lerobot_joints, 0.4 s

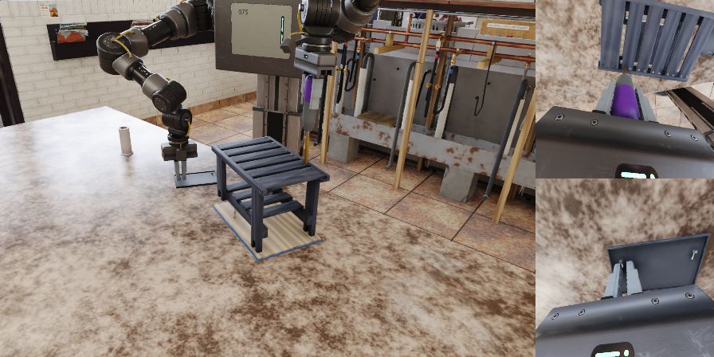R joints 75 23 -114 105 -64 -21 128, 414 -172 15, 0 -1 -100, -68 74 0, 9. L joints 127 33 -125 100 -70 26 -72, 542 289 363, 3 -3 -100, -71 -70 0, 33. Torso joints 781. Base. Camera 1478 517 624, -85 -30 -44, -35 94 3
{"right_j1.pos": 75.2, "right_j2.pos": 22.9, "right_j3.pos": -114.4, "right_j4.pos": 105.1, "right_j5.pos": -64.2, "right_j6.pos": -20.8, "right_j7.pos": 128.0, "right_grip.pos": 8, "left_j1.pos": 126.7, "left_j2.pos": 33.4, "left_j3.pos": -125.1, "left_j4.pos": 100.2, "left_j5.pos": -69.6, "left_j6.pos": 26.4, "left_j7.pos": -72.3, "left_grip.pos": 30, "t1.pos": 781.5, "forward.pos": 0.0, "left.pos": 0.0, "turn_left.pos": 0.0}

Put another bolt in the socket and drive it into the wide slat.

{"right_j1.pos": 74.9, "right_j2.pos": 23.3, "right_j3.pos": -114.3, "right_j4.pos": 105.0, "right_j5.pos": -63.5, "right_j6.pos": -20.9, "right_j7.pos": 127.3, "right_grip.pos": 0, "left_j1.pos": 126.3, "left_j2.pos": 33.4, "left_j3.pos": -125.2, "left_j4.pos": 99.9, "left_j5.pos": -69.4, "left_j6.pos": 26.6, "left_j7.pos": -72.6, "left_grip.pos": 0, "t1.pos": 781.1, "forward.pos": 0.0, "left.pos": -0.1, "turn_left.pos": 0.0}
